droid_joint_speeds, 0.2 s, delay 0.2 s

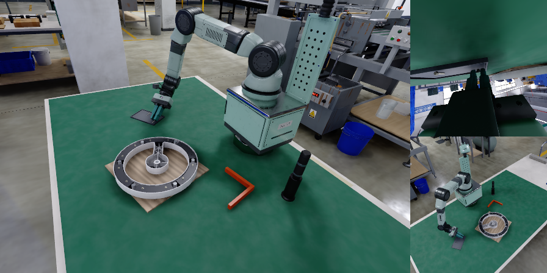R joints 63 71 -4 93 72 59 17, 342 -369 21, 65 44 -62, -56 83 0, 10. Camera 659 572 616, -45 -68 -58, -85 52 6

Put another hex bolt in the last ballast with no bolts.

[0.00, 0.00, 0.00, 0.00, 0.00, 0.00, 0.00, 1.00]
